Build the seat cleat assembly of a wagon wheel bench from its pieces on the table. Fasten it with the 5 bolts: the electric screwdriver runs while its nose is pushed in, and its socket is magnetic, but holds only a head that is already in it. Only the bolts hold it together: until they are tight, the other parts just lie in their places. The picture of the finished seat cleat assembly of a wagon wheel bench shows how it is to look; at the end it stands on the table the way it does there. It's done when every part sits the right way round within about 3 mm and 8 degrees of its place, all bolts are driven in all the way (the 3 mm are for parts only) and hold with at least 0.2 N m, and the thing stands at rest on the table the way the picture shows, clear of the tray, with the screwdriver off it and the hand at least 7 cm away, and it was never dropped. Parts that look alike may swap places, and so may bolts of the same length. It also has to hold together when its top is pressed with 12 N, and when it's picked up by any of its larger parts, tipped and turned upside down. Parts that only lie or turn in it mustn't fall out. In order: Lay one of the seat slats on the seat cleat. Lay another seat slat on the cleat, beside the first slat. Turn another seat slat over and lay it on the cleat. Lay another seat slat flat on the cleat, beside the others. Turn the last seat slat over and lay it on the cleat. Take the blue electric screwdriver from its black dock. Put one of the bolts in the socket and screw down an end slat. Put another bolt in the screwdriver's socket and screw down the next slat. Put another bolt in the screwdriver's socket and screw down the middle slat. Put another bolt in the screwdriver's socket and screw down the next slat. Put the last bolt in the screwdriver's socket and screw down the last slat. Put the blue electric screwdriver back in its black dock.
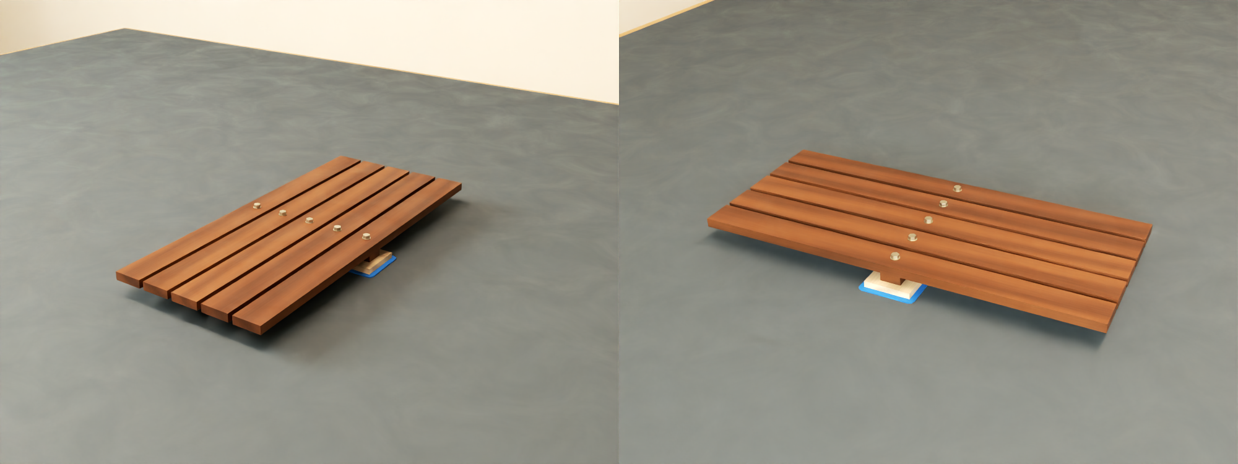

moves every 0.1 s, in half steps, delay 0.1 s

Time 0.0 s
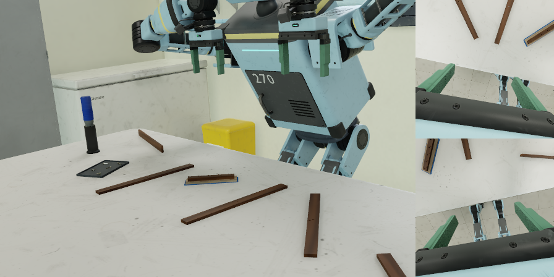C515 R494557645500600500437500578110e443527698 L552551552499600499438500578110e627498569

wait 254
B502503500
B505508500
B507513500
B510517500
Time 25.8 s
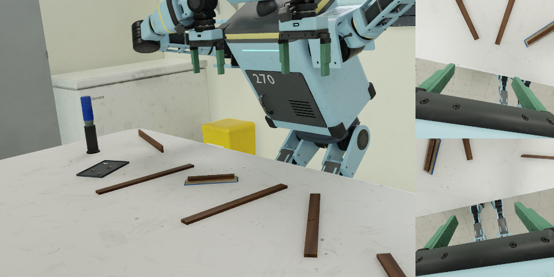C515 R494557644500600500437500578110e443527696 L552551551499600499438500578110e627498568

B513521500
B515525500
B517529500
B518532500
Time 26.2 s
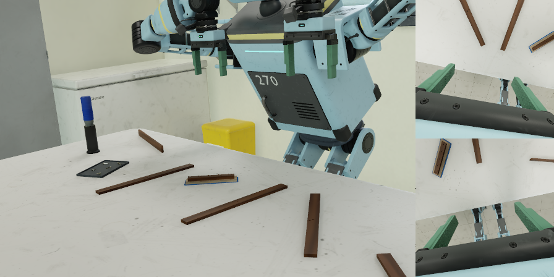C515 R495557634500600500437500578110e445527686 L553551540499600499438500578110e629498558

B520534500
B521536500
B522537500
B522538499
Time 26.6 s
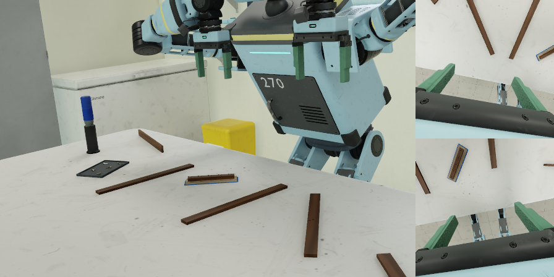C515 R498557617500600500437500578110e447527669 L556551524499600499438500578110e631498541

B522538499
B522538500
B521536500
B520534500
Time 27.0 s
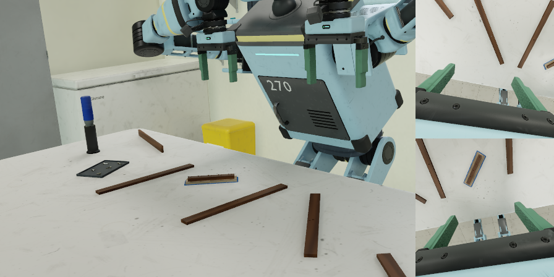C515 R501557596499600500437500578110e450527651 L559551502499600499438500578110e634498522

B519531500
B517528500
B515525500
B512522500
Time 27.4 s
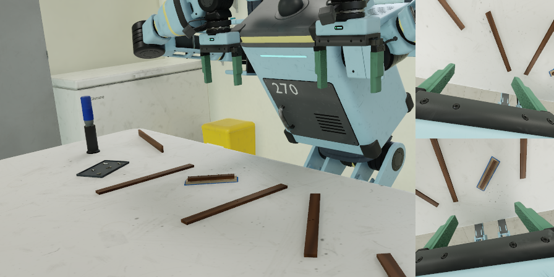C515 R503557581500600500437500578110e452527635 L561551487499600499438500578110e636498507

B510517500
B507512500
B505508500
hold
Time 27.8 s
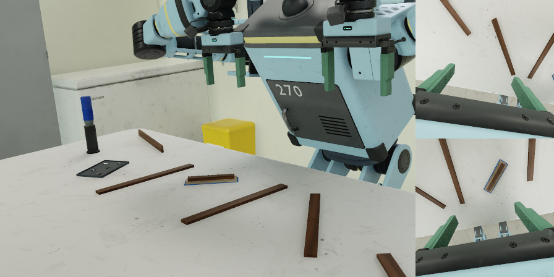C515 R504557573500600500437500578110e454527626 L562551479499600500438500578110e637498498

hold
hold
hold
hold
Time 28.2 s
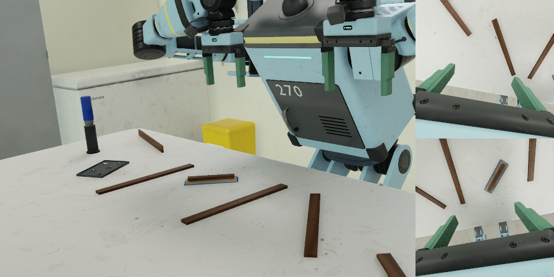C515 R504557573500600500437500578110e454527625 L562551479499600499438500578110e637498497

hold
hold
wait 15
L501502498
L507504495500496503500
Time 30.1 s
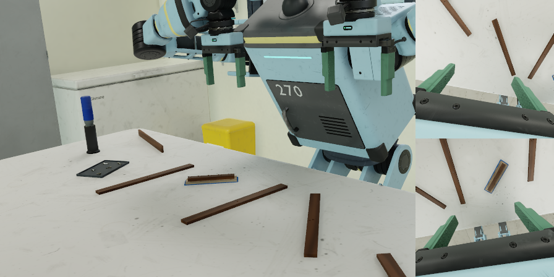C515 R504557573500600500437500578110e454527625 L562551479499600499438500578110e637498497

L512508491500494503500
L516512487502492504500
L521516483503488505500e526520500
L522520482504486508500
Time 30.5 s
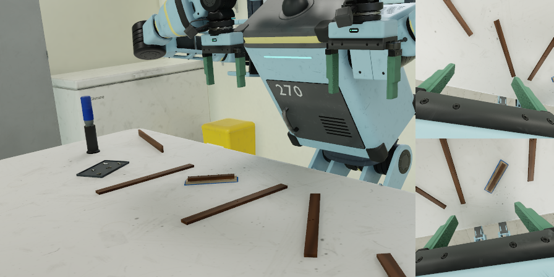C515 R504557573500600500437500578110e454527625 L564552478498600500435499576110e640500496

L525526481504484508500e534534499
L525534481505484509500
L522540485507484511500e537550499
L518548486509482512500
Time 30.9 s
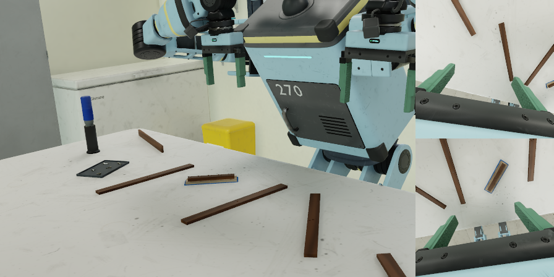C515 R504557573500600500437500578110e454526625 L569558473491600503427491568110e647508496

L512552491509482512500e532566495
L502558497510486513500
L492564504512488514500
L479568511514490514500e507582488
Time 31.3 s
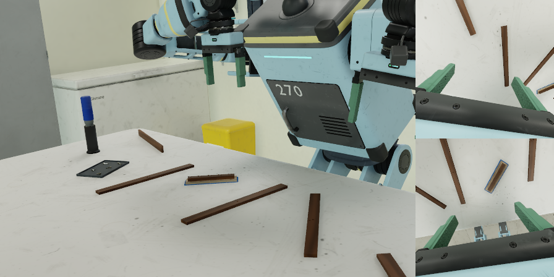C515 R505557573500600500437500578110e454526625 L572569472481598508421480557110e654522495

L468566518516492512500e496578486
L457566525516494512500
L448568533518498512500e475582483
L441562540519500508500e464580481
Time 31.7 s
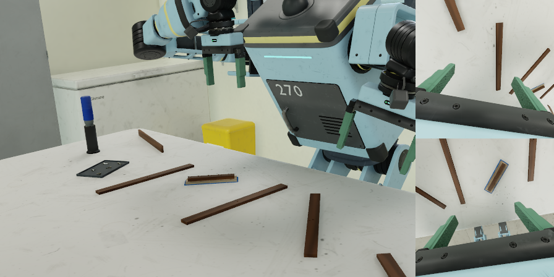C515 R504557573500600500437500578110e454527625 L566584475470594517420466549110e654540492

L430560549520500503500e448576479
L426558559518502499500e436570478
L419552566515506497500e426564477
L417542572511510496500e416554480
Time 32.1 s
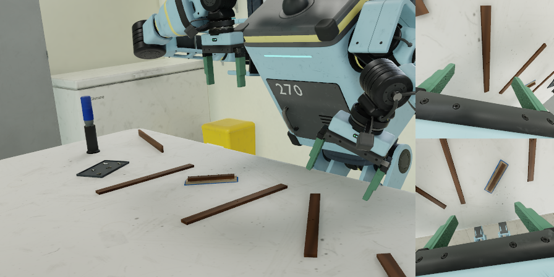C515 R504557572499600500437500578110e454526625 L551597485468589531421457544110e643557487

L414532577507514495500e408542481
L416528581502516494500e402530482
L421522583501516493500e400520485
L428516581496516492500e399506489
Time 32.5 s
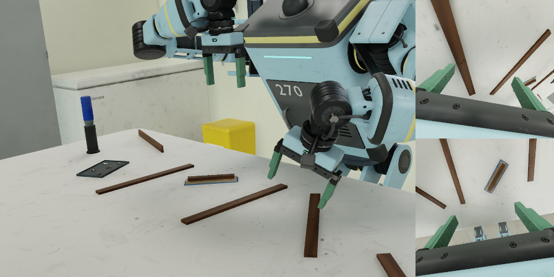C515 R504557573500600500437500578110e454527625 L533605502475589539424457549110e623566483

L436512577491518493500e398496493
L443510572486518492500e402488499
L451508566483518492500e406480502
L457506558482516494500e411472506
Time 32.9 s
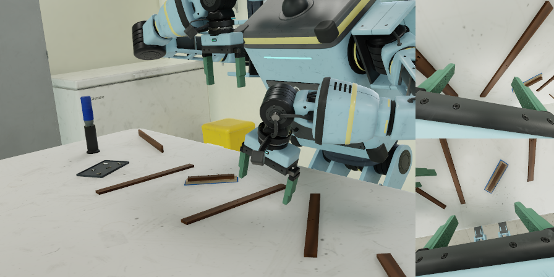C515 R504557573499600500437500578110e454527625 L521608517485592537428464559110e602566482

L465506551481516492500e417468508
L471504543479514494500e423466510
L476504534478512495500e432464512
L482504526478510495500e440464514
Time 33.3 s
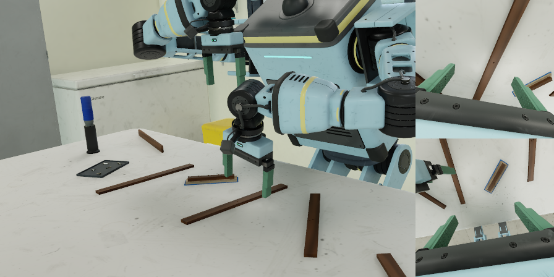C515 R504557573500600500437500578110e454527625 L511609530495597523435479573110e583560483

L484502520480508497500e448466515
L486504514481508498500e456470514
L490502510484508498500
L492500507487504500500e473478512
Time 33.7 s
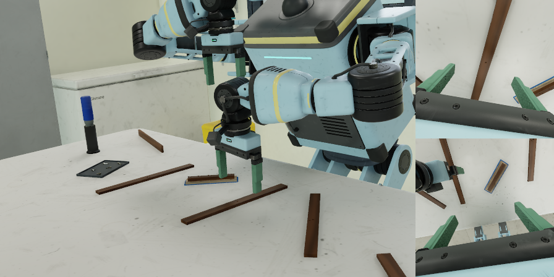C515 R504557573500600500437500578110e454527625 L508610534498600510439491579110e572552486

L493500505490502500500
L496500502493504499500
L497502500496502499500
hold
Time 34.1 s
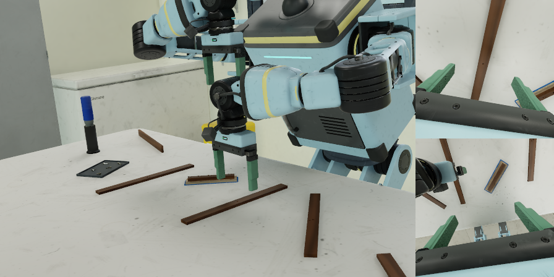C515 R504557573499600500437500578110e454527625 L506610536499600500442500581110e567549488

hold
hold
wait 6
R504500501500500497500
R509502502501502493500
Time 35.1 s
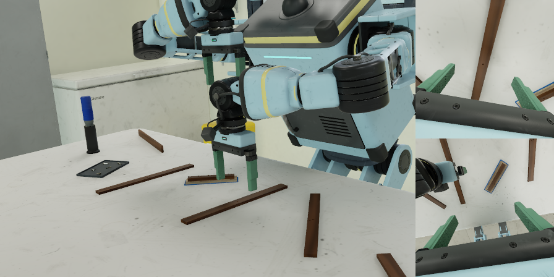C515 R505557573500600500437500578110e454527625 L506611536500600499442500582110e567549489

R514504501501504488500e498500506
R520504503501504486500 Le500492500
R526502505502506481500e495500509
R532500505503506477500e495502509
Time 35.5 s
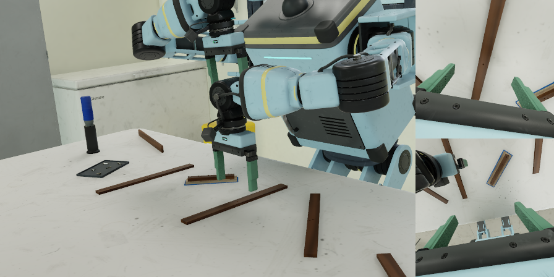C515 R507558573507600501439504579110e453527626 L506611536500600499442500582110e567549489

R535502504504508472500e494504511
R539498505504512470500e493504515 L500500500
R546492506506514467500e493504515
R549484506507516462500e493504515 Le500502497
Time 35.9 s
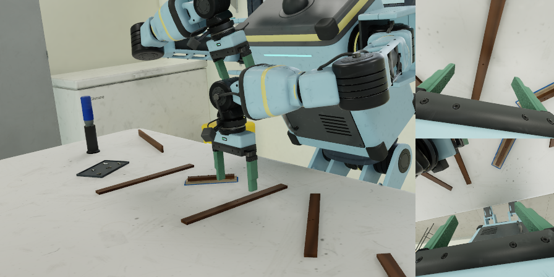C515 R516557574529596502448514584110e452528629 L506611536500600499442500582110e567548489

R550480504508520458500e492506519
R550472501510522455500e491508521
R551460497510524452500e493502522
R547458492515530448500e490508525
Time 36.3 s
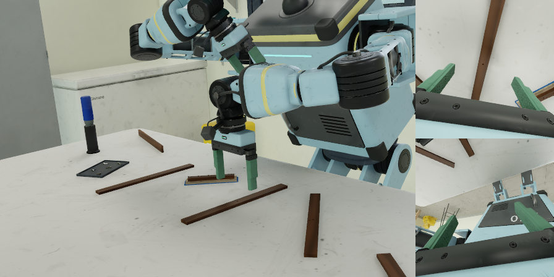C515 R527552575558582501466522592110e450528633 L506610535499600499442500581110e567547489

R542448485517534447500e490508525
R536438477519536444500e492508527
R525430471520538442500e490508528 Le500500500
R511428463523542439500e491508531
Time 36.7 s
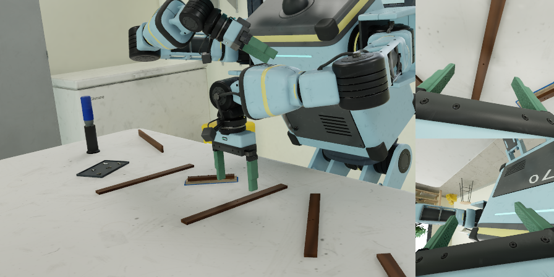C515 R536540571584553492499516599110e449530638 L506610535499600499442500581110e567548489

R496430453528546438500e491514531
R479422443528548438500e492506532
R460430438532550436500e494508533
R439442432536552435500e493514535 Le500500500
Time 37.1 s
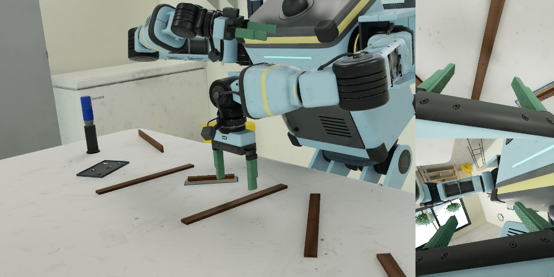C515 R535526562594521472530493595110e447531644 L506610535499600499442500581110e567548489

R421454430538554436500
R403470426542556434500e494514536
R388480432542558434500 Le500496500
R373506438545558434500
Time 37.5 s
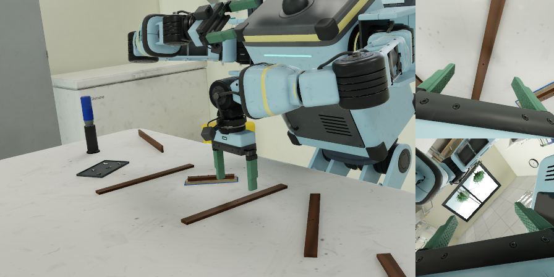C515 R519516548578491438549448569110e446533651 L506610535500600499442500581110e567547489

R364530446548558433500
R360536458548558436500
R362560475549558434500e501500534
R364576492549558432500 Le500500500
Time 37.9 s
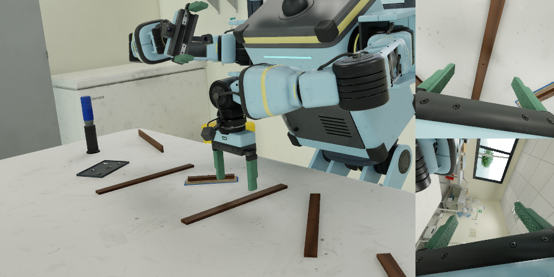C515 R487521535533492406529406519110e445534659 L506611536500600499442500581110e567548489

R371590508550556430500
R385602523550556430500
R399590540546556432500
R415600553545554434500
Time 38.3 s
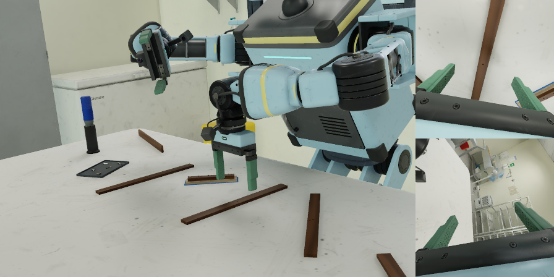C515 R464537537499516401484403484110e445535666 L506611536500600499442500582110e567548489

R429596564542556434500
R446588572541556438500
R461582579539554441500
R473572583536554445500
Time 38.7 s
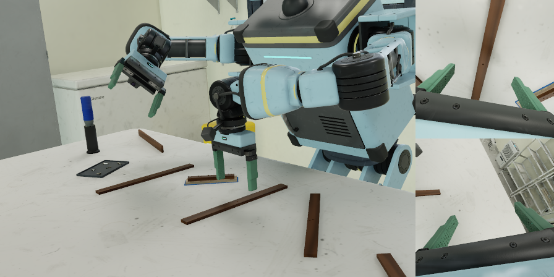C515 R448558550478552418432431475110e446535671 L506611536500600499442500582110e567548489

R484564584535554449500
R493554586534552453500
R503546584532550456500
R508536580530546462500
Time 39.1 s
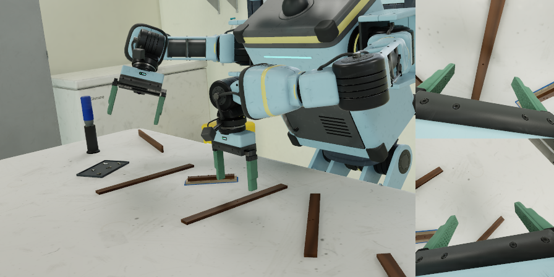C515 R444572568476580445405468495110e447535675 L506611536500600499442500582110e567548489

R510528577530544468500
R514520572531540471500
R518514565527536475500
R517510559525532479500
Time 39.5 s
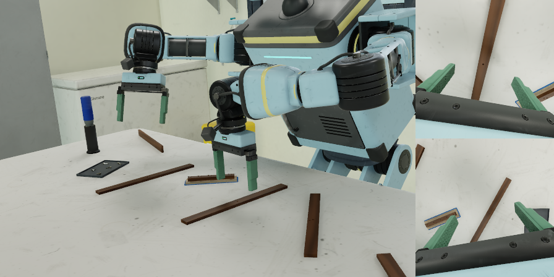C515 R446579587486595474404493525110e447535678 L506611536500600499442500582110e567548489

R515506555522528482500
R513502548521524486500
R513502541519520489500
R512500533516516490500
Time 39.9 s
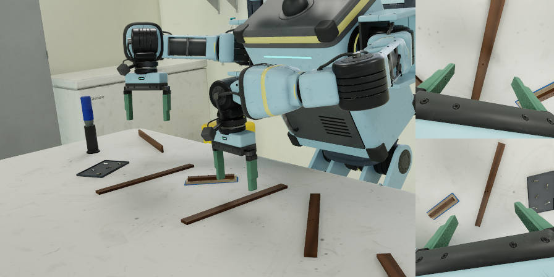C515 R450580598494599491410498544110e448534680 L506611536500600499442500582110e567548489

R510500526512512491500
R506498518509510495500
R504500511
R501500506
